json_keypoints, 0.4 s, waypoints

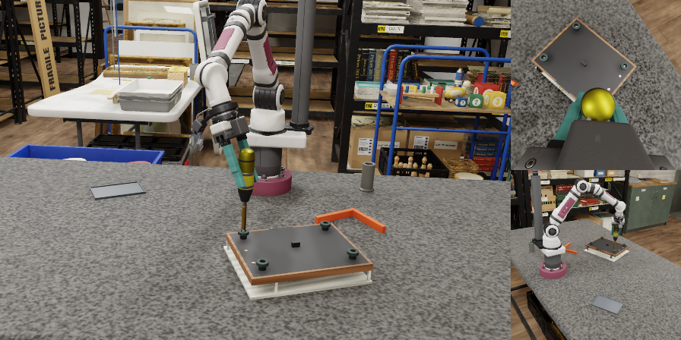R 468 -31 192, 26 37 -89, 83 -57 0, 36. Camera 1596 27 608, -94 -3 -33, -5 100 4
{"arm": {"points": [437.1, -74.8, 299.6, 444.4, -14.8, 192.2, 490.9, -46.6, 192.4]}}

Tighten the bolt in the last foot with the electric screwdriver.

{"arm": {"points": [437.0, -74.7, 297.6, 460.3, -24.4, 190.7, 477.1, -35.9, 190.9]}}
